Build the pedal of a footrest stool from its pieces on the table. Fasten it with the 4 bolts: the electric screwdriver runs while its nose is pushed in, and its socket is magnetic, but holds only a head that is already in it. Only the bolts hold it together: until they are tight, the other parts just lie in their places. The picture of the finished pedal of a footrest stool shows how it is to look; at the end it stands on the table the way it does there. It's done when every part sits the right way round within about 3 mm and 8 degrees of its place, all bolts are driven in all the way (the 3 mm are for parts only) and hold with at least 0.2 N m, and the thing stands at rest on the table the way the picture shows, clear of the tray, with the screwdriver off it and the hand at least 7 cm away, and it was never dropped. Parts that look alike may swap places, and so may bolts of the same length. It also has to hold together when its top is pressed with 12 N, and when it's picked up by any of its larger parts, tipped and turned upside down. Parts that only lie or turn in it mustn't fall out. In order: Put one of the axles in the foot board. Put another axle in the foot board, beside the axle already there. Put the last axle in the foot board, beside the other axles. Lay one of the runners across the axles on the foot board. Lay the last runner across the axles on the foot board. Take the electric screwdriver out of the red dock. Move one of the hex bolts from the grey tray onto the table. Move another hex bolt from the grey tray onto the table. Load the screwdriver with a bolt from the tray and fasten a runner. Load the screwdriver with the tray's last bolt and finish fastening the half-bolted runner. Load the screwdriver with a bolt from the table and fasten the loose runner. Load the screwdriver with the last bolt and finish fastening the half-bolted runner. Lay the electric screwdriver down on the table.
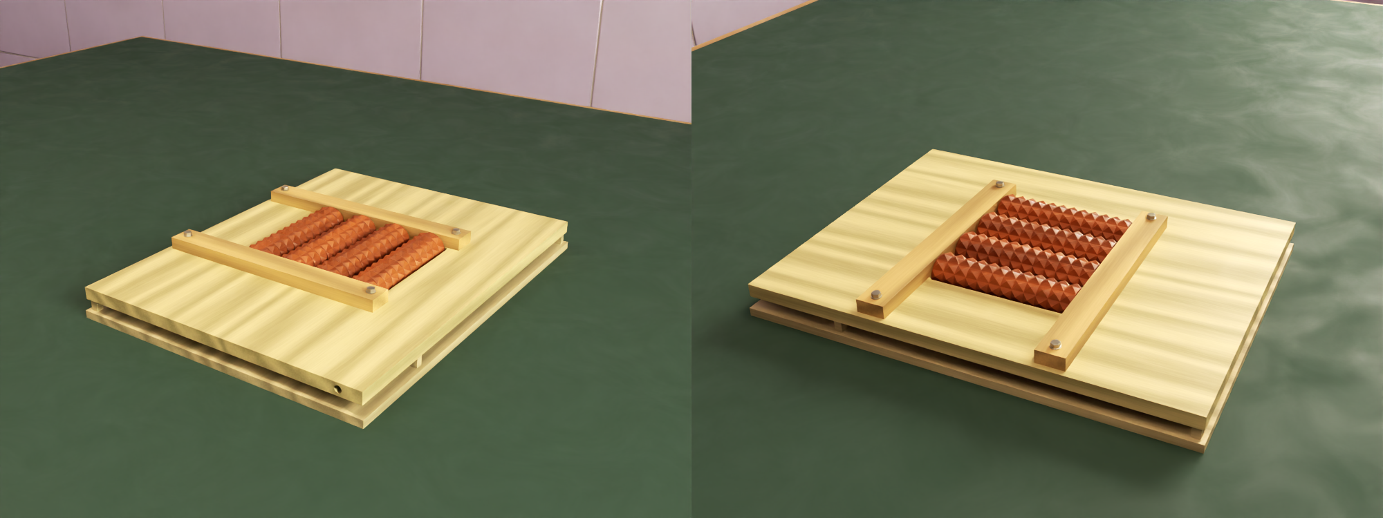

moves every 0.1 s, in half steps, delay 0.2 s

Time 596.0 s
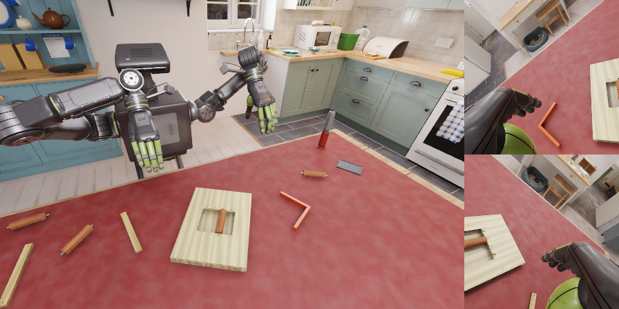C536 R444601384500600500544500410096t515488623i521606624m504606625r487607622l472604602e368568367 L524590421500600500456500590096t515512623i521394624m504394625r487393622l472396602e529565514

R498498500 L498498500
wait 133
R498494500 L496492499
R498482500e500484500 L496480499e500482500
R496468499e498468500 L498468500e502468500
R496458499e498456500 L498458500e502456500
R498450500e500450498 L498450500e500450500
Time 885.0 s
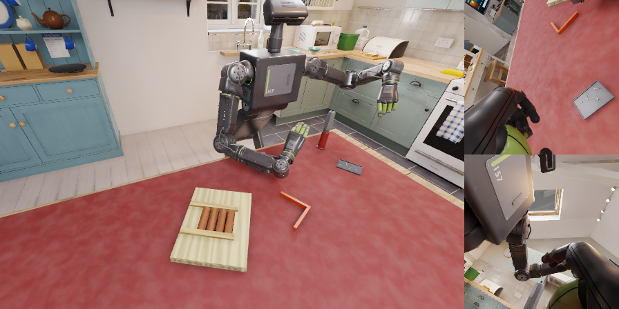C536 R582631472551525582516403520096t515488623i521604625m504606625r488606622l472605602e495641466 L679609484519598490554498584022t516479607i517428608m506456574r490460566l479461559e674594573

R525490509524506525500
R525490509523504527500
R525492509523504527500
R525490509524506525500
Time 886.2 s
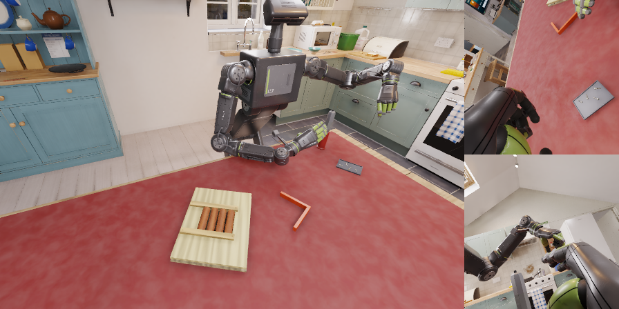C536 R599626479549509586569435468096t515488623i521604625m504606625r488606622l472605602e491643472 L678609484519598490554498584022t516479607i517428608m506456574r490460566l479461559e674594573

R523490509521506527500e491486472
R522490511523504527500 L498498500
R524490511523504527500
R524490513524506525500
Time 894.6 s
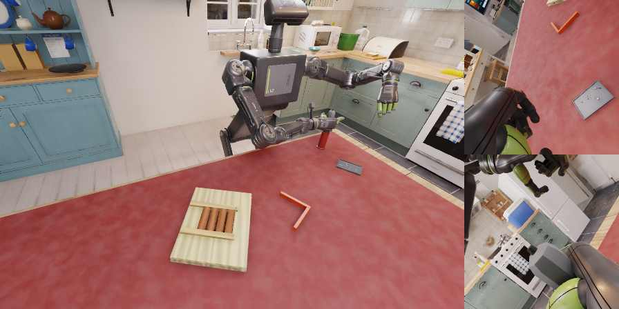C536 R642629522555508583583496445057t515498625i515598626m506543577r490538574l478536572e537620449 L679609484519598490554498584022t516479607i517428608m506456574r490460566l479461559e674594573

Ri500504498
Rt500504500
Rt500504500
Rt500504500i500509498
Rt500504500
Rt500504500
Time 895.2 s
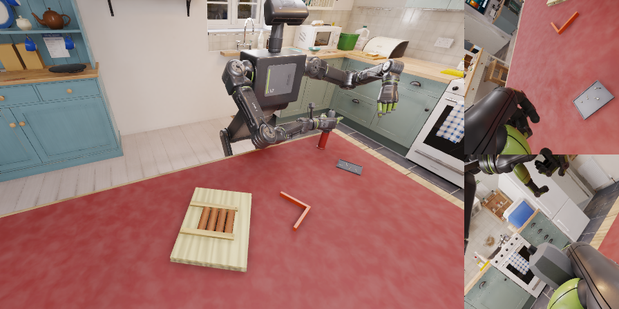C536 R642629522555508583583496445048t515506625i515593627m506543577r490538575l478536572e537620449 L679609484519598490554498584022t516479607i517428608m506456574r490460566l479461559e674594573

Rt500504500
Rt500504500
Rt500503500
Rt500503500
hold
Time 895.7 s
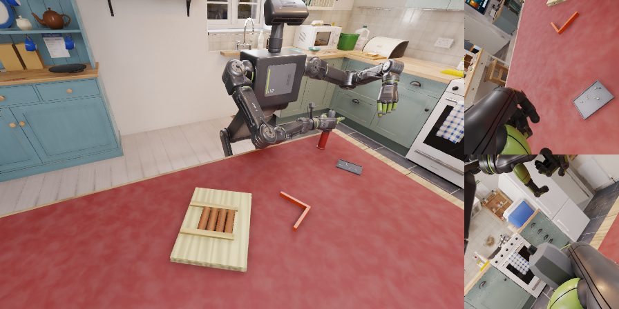C536 R642629522555508583583496445045t516512625i515601625m506543577r490538575l478536572e537620449 L679609484519598490554498584022t516479607i517428608m506456574r490460566l479461559e674594573

Rt500502500
Rt500502500
Rt500498500i499500500
Rt500502500i500496501
Rt500507499i500491502m500499496
Rt500511499i500488503
Rt500509499
Rt500508499i500492501
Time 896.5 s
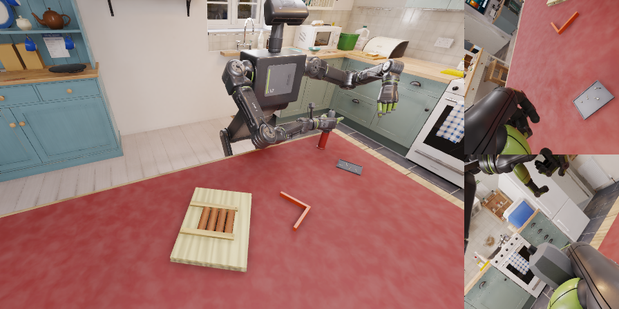C536 R642629522555508583583496445036t515518624i515595627m506543577r490538575l478536572e537620449 L679609484519598490554498584022t516479607i517428608m506456574r490460566l479461559e674594573

Rt500506499i500494500
Rt500505499
Rt500504500i500497499
Rt500504500i500498499
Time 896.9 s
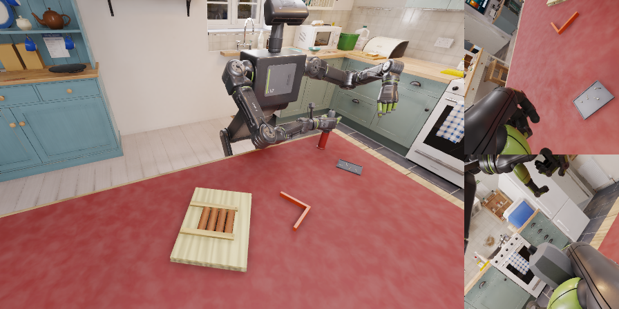C536 R642629522555508583583496445022t515527623i515583628m506543577r490538575l478536572e537620449 L679609484519598490554498584022t516479607i517428608m506456574r490460566l479461559e674594573

Rt500504500i500497499
Rt500505499i500496499
Rt501507499i501495499
Rt501515498i501488497
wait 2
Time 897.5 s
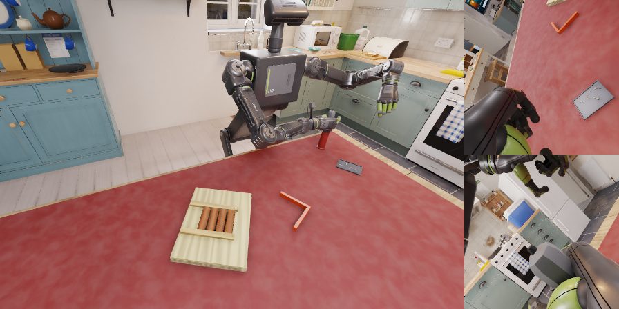C536 R642629522555508583583496445013t515532622i516577626m506543577r490538575l478536572e537621449 L679609484519598490554498584022t516479607i517428608m506456574r490460566l479461559e674594573

hold
hold
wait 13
R496494499e507490495
R496486499
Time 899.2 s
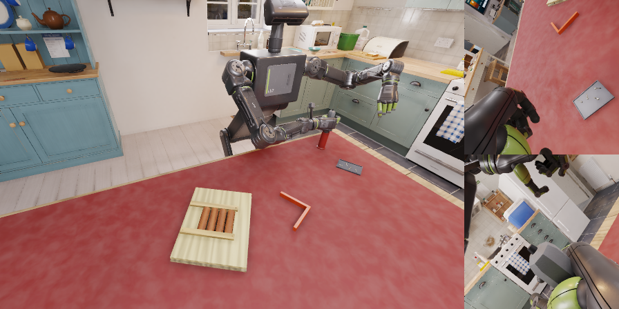C536 R642629522556508583583496445004t515537622i517568624m506543577r490538575l478536572e537621449 L679609484519598490554498584022t516479607i517428608m506456574r490460566l479461559e674594573

R496470499e513476484
R496454497e516468479
R496440497e521460476
R498426500e525452476
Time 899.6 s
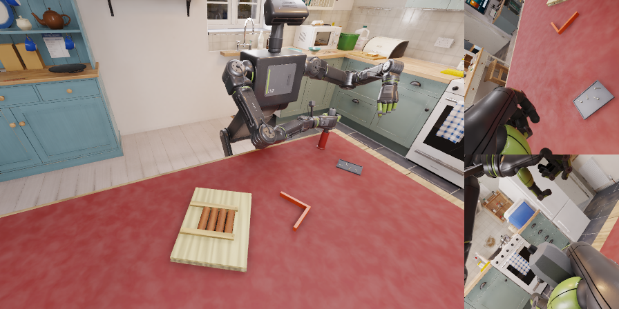C536 R642625522556508583583496444004t515537622i517568624m506543577r490538574l478536572e536621449 L679609484519598490554498584022t516479607i517428608m506456574r490460566l479461559e674594573

R498418500
R498416498
R498420498
R496428499e537402469
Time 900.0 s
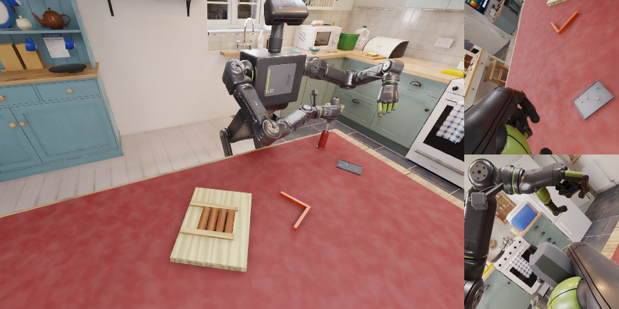C536 R642610522556507583583496444003t515537622i517568624m506543577r490538574l478536572e540614445 L679609484519598490554498584022t516479607i517428608m506456574r490460566l479461559e674594573

R496444499e534398472
R495460503e527416485
R497476504
hold
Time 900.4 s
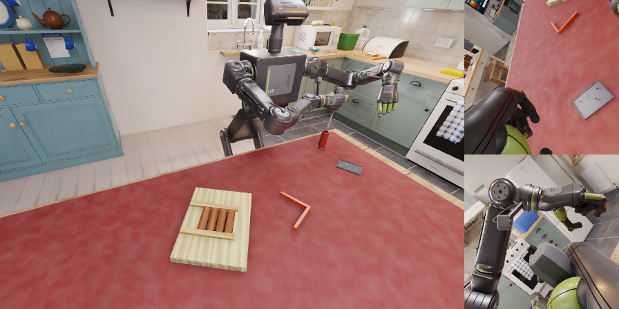C536 R642597522556509582583496444003t515538622i517568624m506543577r490538574l478536571e546596439 L678609484519598490554498584022t516479607i517428608m506456574r490460566l479461559e674594573

hold
hold
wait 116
L494498499500502500500
L487506495500510498500
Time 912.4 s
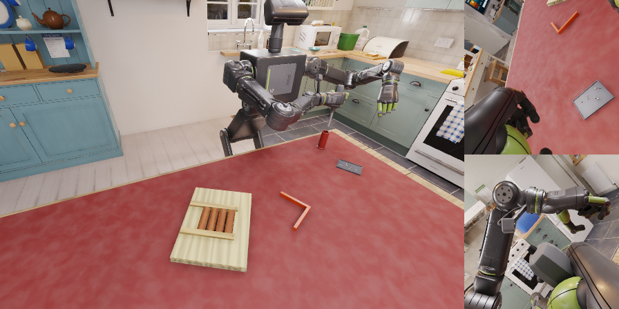C536 R642595522556509583583495445003t515538622i517568624m506543577r490538574l478536571e548591438 L679609484519598490554498584022t516479607i517428608m506456574r490460566l479461559e674594573

L480514490503518496500i500501500
L471518484503526496500t501496499i501504499m500500499r500500499
L467520479503532496500t501492498i501508498m500500497r500500497l500499498
L465524479503534496500t501488497i502511496l501500497
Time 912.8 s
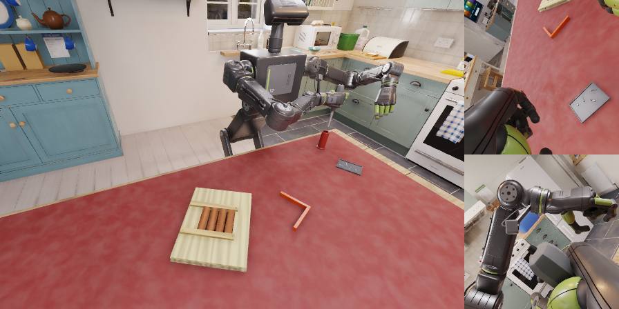C536 R642595522556509583583495445003t515538622i517568624m506543577r490538574l478536571e548591438 L676611483519598490560497580022t516479607i517428608m506456574r490460566l479461559e674594571

L467524479505534497500t501492498i501507498m500500497r500500497l501499497
L467524479505536497500t501494499i501505499m500500497r500500497l501499497
L465524479503536496500t500506502i499494503m500500502r500500502l499500503
L463524478503534495500m500501504r500500505l499500503
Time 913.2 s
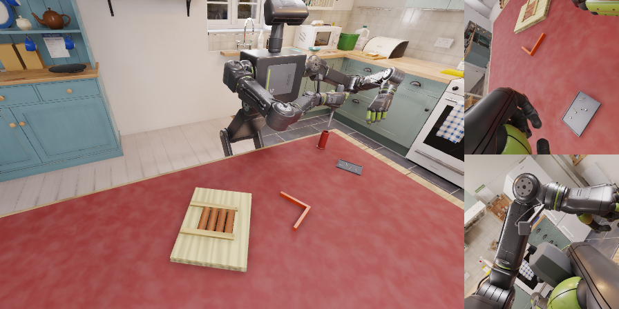C536 R642595522556509583583495444003t515538622i517568624m506543577r490538574l478536571e548591438 L669617478519597488580492560005t518468604i518439604m507456571r490460562l479461556e675597563

L463524478503534495500t499504502i499496503m500500504r500499504
L463524478503534496500i500500501r500500502l500500501
R493496495500502500500 L463526478505534497500
R487494475503506496500 L465524479505534497500
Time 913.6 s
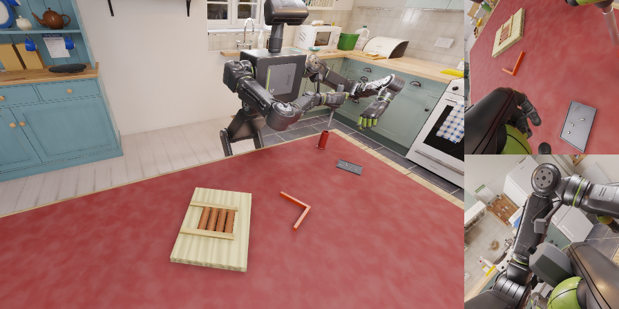C536 R642595522556509583583495445003t515538622i517568624m506543577r490538574l478536571e548591438 L662622473519597485591488539013t517473606i517433608m507457574r490460566l478460559e674602553

R481490453508512491500e457546489 L465524479503536496500t500499500i500501500
R474490436512518490500 L465524479503536495500t500496498i500504498m500500499r500500499
R472490425513522488500 L465524479503534495500t501492497i501508497m500500497r500500497l501500497e494502458
R471490421513522486500 L465524479505534497500t502489495i502510495e500492461
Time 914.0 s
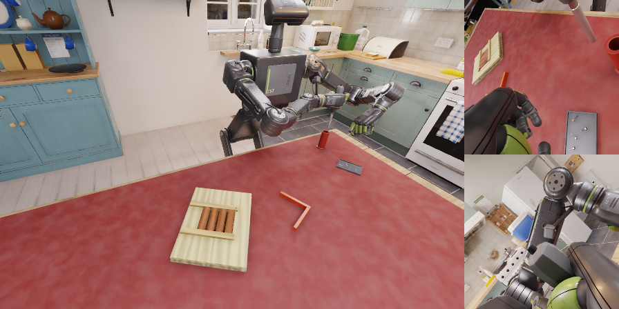C536 R641594516560504580580495440003t515538622i517568624m506543577r490538574l478536571e542596437 L655628468517597483598485513011t517472607i518434608m507457574r490460566l478461559e672607543

R469490420515524485500 L465524479505534497500t501493498i501506498m500500497r500500497e496492460
R469490420515524485500 L465524481503534496500t501495499i501505499m500500497r500500497l500500498
R469488422515524485500 L463524480503536496500i500502501m500500497r500500497l500500498e492496460
R471492421515524485500 L463524482505536497500t500496499i500504499m500500497r500500497l500499498e494488458
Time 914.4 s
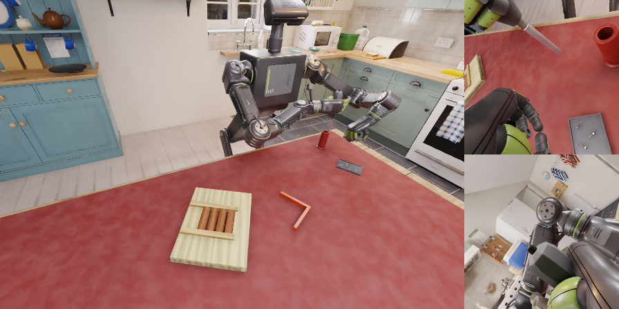C536 R634592496574487566566495425003t515538622i517568624m506543577r490538574l478536571e527609436 L647635462515597482597482483000t518461603i519444604m507457570r490460563l479461556e671606533

R474490424515522487500 L467522481503534495500t499506504i499495504m500500503r500501503l500500502e494486456
R477490430514520489500 L469524480503534496500t499506504r500500504e491486455
R481490443512518490500 L479526484506534499500e490486457
R487490461507512493500 L494528489508532500500m500500502r500500502l500500502e491482464
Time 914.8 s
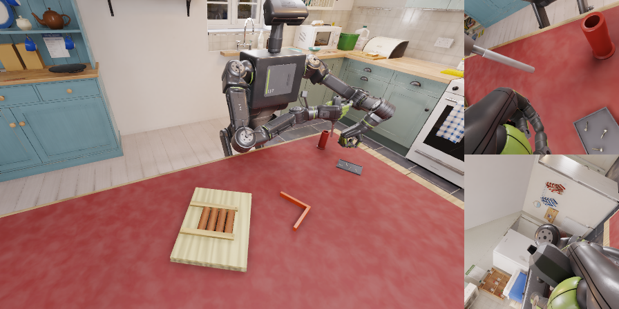C536 R629590478582472550552498415003t515538622i517568624m506543577r490538574l478536571e515619439 L640641458513597481588480457000t518461605i519444606m507457569r490461562l479460556e669604524

R492494478503508496500 L511536496512530502500m500500503r500500502e494482468
R494494491500504498500 L526540503515530505500l500500502e496478471
L536542505517528507500r500499501e494478468
L540542506517526507500e488482467
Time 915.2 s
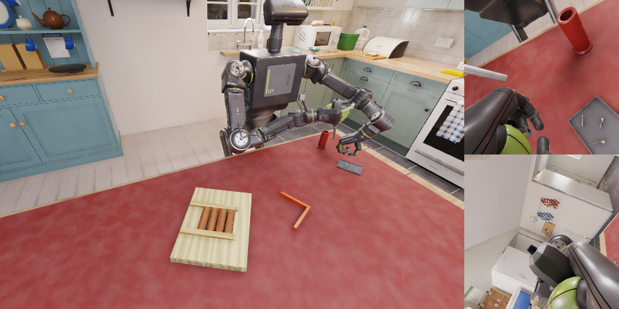C536 R627588469584465542544500410003t515538622i517568624m506543577r490538574l478536571e511622441 L640649456508599486575485435002t518465607i518441608m507457573r490461565l479461558e668601516

L536542505515524505500e484490466
L526540503511518504500e483494470
L514536503506510501500
L506526501502504500500
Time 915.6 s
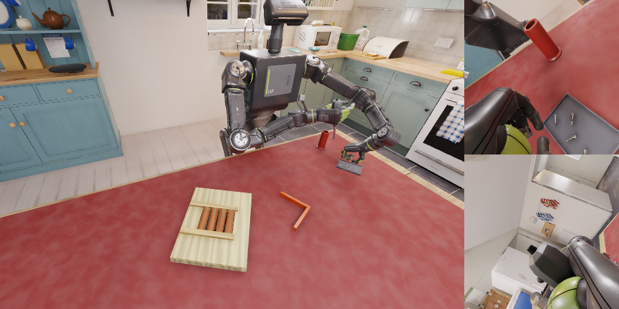C536 R627588469584465541544500410003t515538622i517568624m506543577r490538574l478536571e510623442 L648659457501600498561498421002t518465607i518440608m507457574r490460566l479461559e666597509

L500516500
L498506500
hold
L498498502
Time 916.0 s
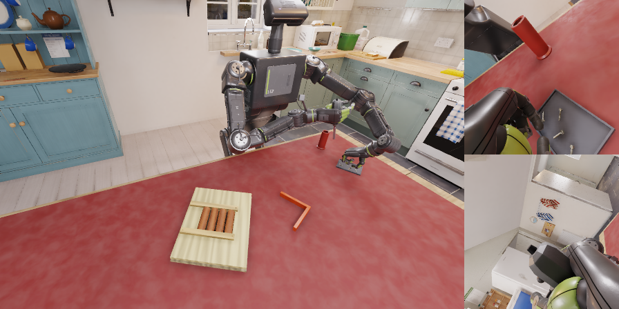C536 R627588469584465541544500410003t515538622i517568624m506543577r490538574l478536571e511623441 L650665457499600500559500419002t518465607i518440608m507457574r490460566l479461559e663598506

hold
hold
hold
R498496502500500500500
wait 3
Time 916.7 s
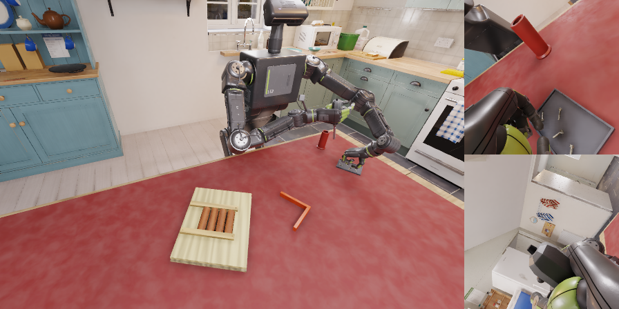C536 R627588469584465541544500410003t515538622i517568624m506543577r490538574l478536571e511623442 L650665457500600500559500419002t518465607i518440608m507457574r490460566l479461559e663598506

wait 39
L501502504500502500500
L503510507
L505514507500502498500
L505512507500504498500
L503512507
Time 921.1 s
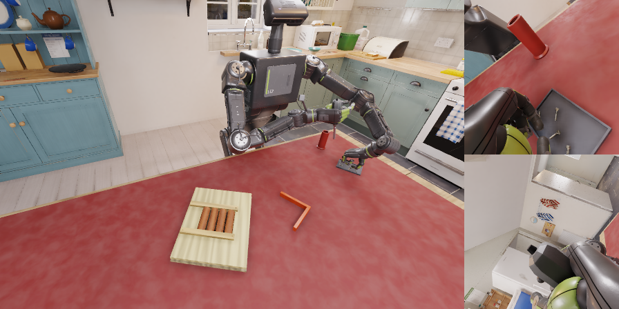C536 R627588469584465541544500410003t515538622i517568624m506543577r490538574l478536571e511623442 L651667458500600500558500419002t518465607i518440608m507457574r490460566l479461559e663599506

L501512504
L500508502
L498504502
L498500502500500500500
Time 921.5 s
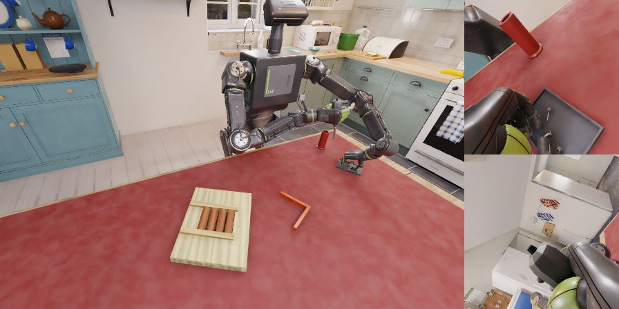C536 R627588469584465541544500410003t515538622i517568624m506543577r490538574l478536571e511623442 L652670459500600500557500418002t518465607i518440608m507457574r490460566l479461559e663600506

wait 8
L498498502
hold
L498500502
hold
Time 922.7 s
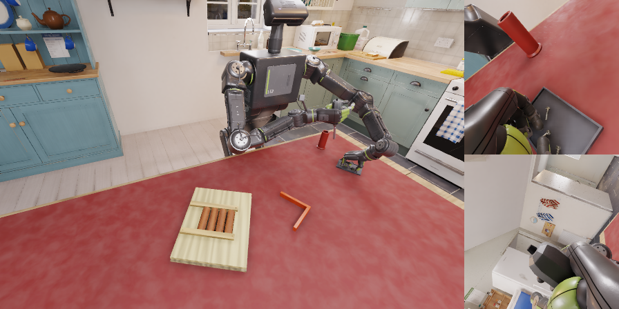C536 R627588469584465541544500410003t515538622i517568624m506543577r490538574l478536571e511623442 L652670459500600500557500418002t518465607i518440608m507457574r490460566l479461559e662601506

hold
L498498502
L498500502
hold
L498500502t500498500i500503500
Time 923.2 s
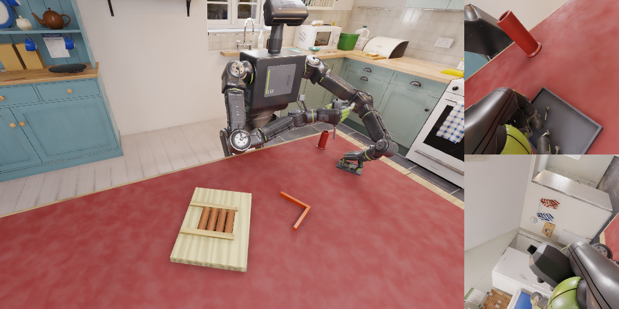C536 R627588469584465541544500410003t515538622i517568624m506543577r490538574l478536571e511623442 L652671459500600500557500418002t518465607i518440608m507457574r490460566l479461559e662601506

Lt500498499i500503499m500500499r500500499
Lt500496498i500505498m500500497r500500497l500500498
L498500500t500496498i501504498l501500497
Lt500498499i500502499m500500497r500500497
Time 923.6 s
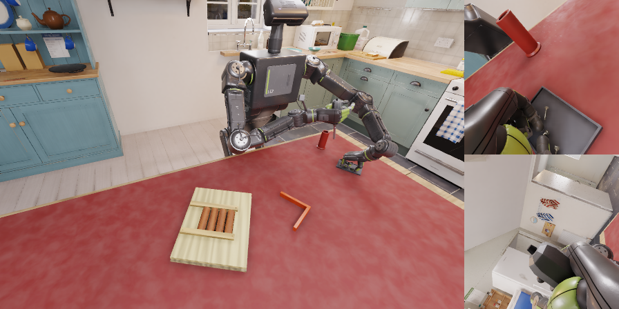C536 R627588469584465541544500410003t515538622i517568624m506543577r490538574l478536571e511623442 L652671459500600500557500418000t518464606i518443608m507457574r490460565l479461559e662601506

L498498502t500498499i500502499m500500497r500500497l501500498
Lt500498499m500500497r500500497l500500498
Lm500500497r500500497l500500498
L498498502i500502500m500500497r500500497l500500498
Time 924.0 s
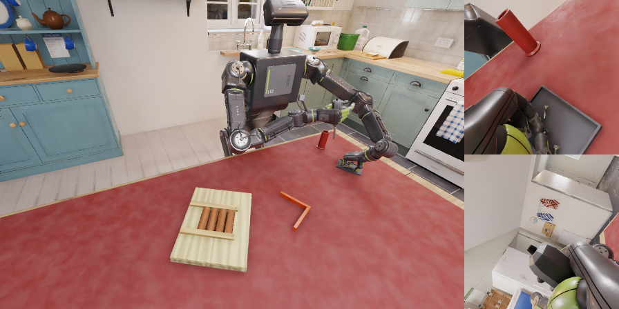C536 R627588469584465541544500410003t515538622i517568624m506543577r490538574l478536571e511623442 L652672459500600500557500418000t518461605i519446606m507457569r490460562l479461556e662601506

Lt500498500m500500497l500499498
L498500502m500500497r500499498l500499498
Lt500497499i500502499m500500497l500499498
Li500503499m500499498r500499498
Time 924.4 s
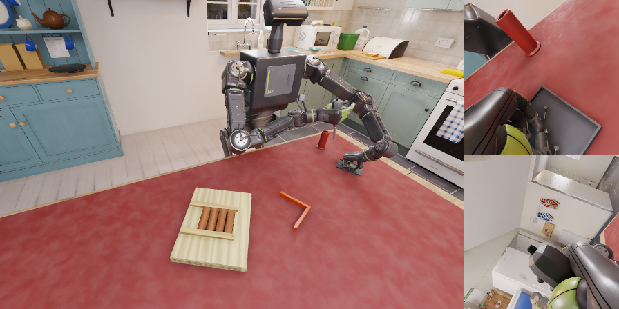C536 R627588469584465541544500410003t515538622i517568624m506543577r490538574l478536571e511623442 L652672459500600500557500418000t518460605i519446606m507456566r490460559l479460553e662601506

L498500502r499499499l500499499
L498498502
Lm500499499r500498499
hold
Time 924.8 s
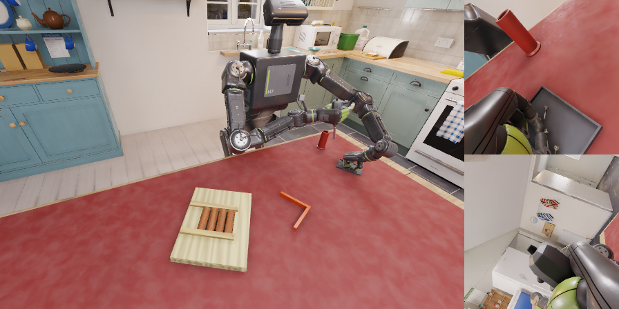C536 R627588469584465541544500410003t515538622i517568624m506543577r490538574l478536571e511623442 L652671459500600500557500418000t518460605i519447607m507456563r490459557l479459551e662601506

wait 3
Lr499500500
Le465566511
hold
Lt501497499i501503498
hold
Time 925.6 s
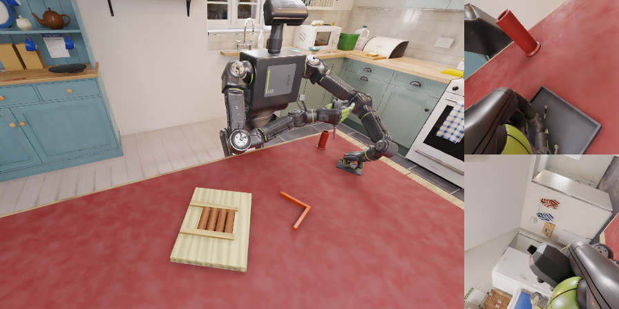C536 R627588469584465541544500410003t515538622i517568624m506543577r490538574l478536571e511623442 L651671458500600499556500417000t518460605i519447607m507455562r490457556l478458551e660605507

Lt501498500m500500502r500500501
Lm500501502l500500501
Li500503499m500501502
Lr500500501
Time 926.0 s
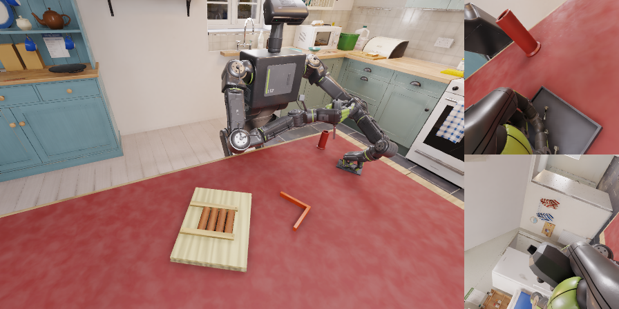C536 R627588469584465541544500410003t515538622i517568624m506543577r490538574l478536571e510623442 L652671459500600500557500418000t518460605i520447607m507455563r490457556l478458551e658609508

Lm500500501l501501501
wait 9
Li501503498
hold
hold
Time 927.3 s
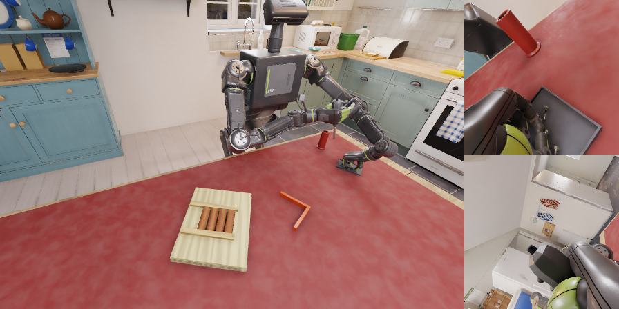C536 R627588469584465541544500410003t515538622i517568624m506543577r490538574l478536571e510623442 L652671459500600500557500418000t518460605i519447607m507456565r490457558l479459553e658609508

hold
Lt500498500
hold
hold
L498496502m500500501r500501501l500500501
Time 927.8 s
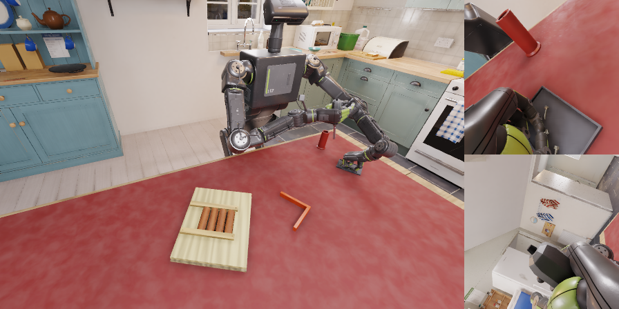C536 R627588469584465541544500410003t515538622i517568624m506543577r490538574l478536571e510623442 L652671459500600500557500418000t518460605i520447607m507456565r490457558l479459553e658609508

L498492502m500500502r500501502
L498484502e509486498
L498476500l501500501
L500474502t500497499i500504497e513482498
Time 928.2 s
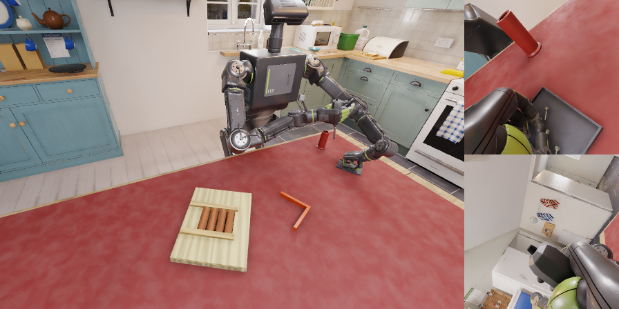C536 R627588469584465541544500410003t515538622i517568624m506543577r490538574l478536571e510623442 L652671459500600500557500418000t518460606i520447607m507456566r490458559l478459554e658609508

L498474502i500505497
L498478502t501496499i501505497m500500499r500500499l500500499e509484498
L496484501t501495498i501506496
L496490501t501494498m500500498r500499498l500499498
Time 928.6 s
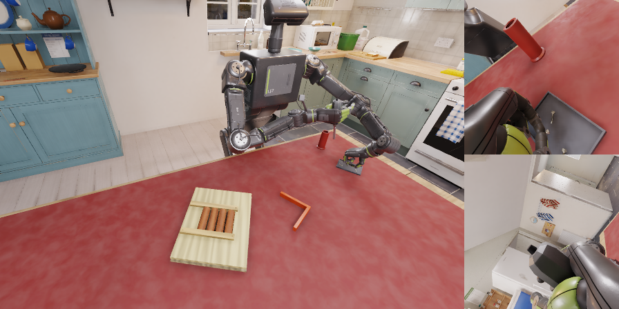C536 R627588469584465541544500410003t515538622i517568624m506543577r490538574l478536571e510623442 L652666459500600500557500418000t518460606i519447607m507456567r490458560l479459554e661606508

L498494502t501494497i502507495m500500498r500499498
Lm500500498r500499498l500499498
Lm500500498r500499498
Li500508495
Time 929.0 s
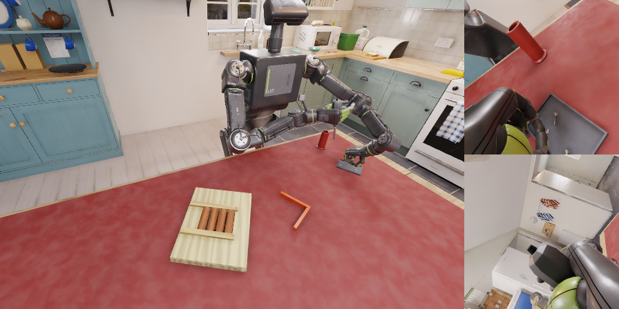C536 R627588469584465541544500410003t515538622i517568624m506543577r490538574l478536571e510623442 L652664459500600500557500418000t518459606i520447607m507456565r490458558l478459552e662604509

hold
hold
hold
hold
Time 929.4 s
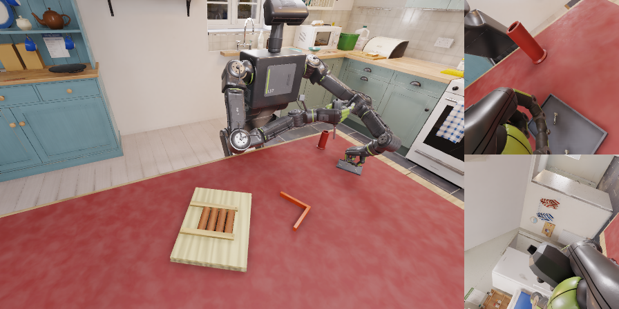C536 R627588469584465541544500410003t515538622i517568624m506543577r490538574l478536571e510623442 L652664459500600500557500418000t518459606i522447607m507456563r490457556l478458551e662604509

Lt501493497
hold
hold
hold
hold
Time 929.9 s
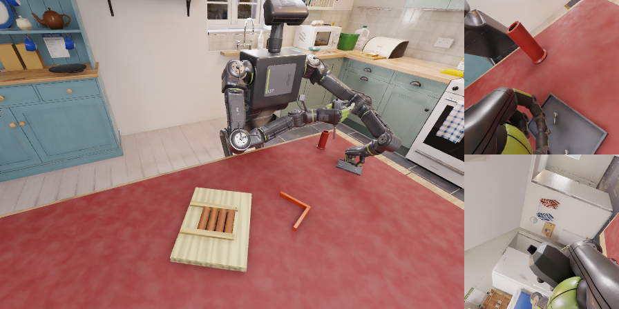C536 R627588469584465541544500410003t515538622i517568624m506543577r490538574l478536571e510623442 L652664459500600500557500418000t518459606i523447608m507456563r490457556l478458551e662604509

hold
Lt502493496i498508494
hold
hold
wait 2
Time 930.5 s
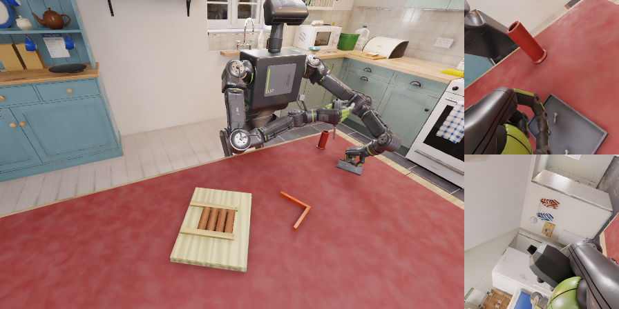C536 R627588469584465541544500410003t515538622i517568624m506543577r490538574l478536571e510623442 L652664459500600500557500418000t519459606i524448607m507456563r490457556l478458551e662604509

hold
Lt502493496
hold
hold
hold
hold
hold
hold
Lt503493496
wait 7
Li496507495
hold
hold
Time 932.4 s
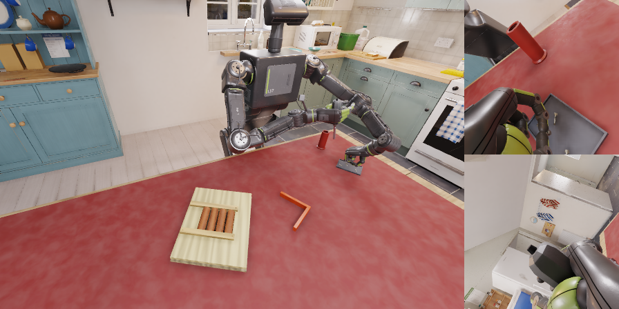C536 R627588469584465541544500410003t515538622i517568624m506543577r490538574l478536571e510623442 L652664459500600500557500418000t519459606i525448607m507456563r490457556l478458551e662604509

Li500507495
Li500507496
Li500507495
hold
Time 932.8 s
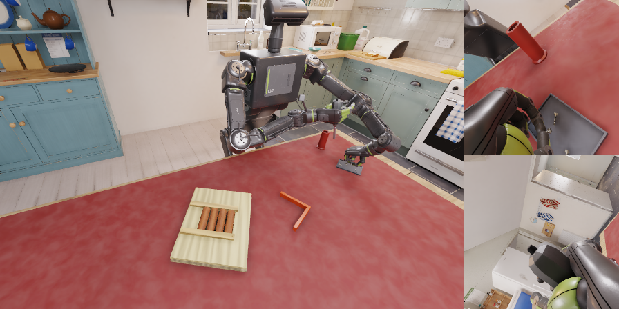C536 R627588469584465541544500410003t515538622i517568624m506543577r490538574l478536571e510623442 L652664459500600500557500418000t521460606i521447608m507456563r490457556l478458551e662604509

Li500506496
Lt500492495
hold
hold
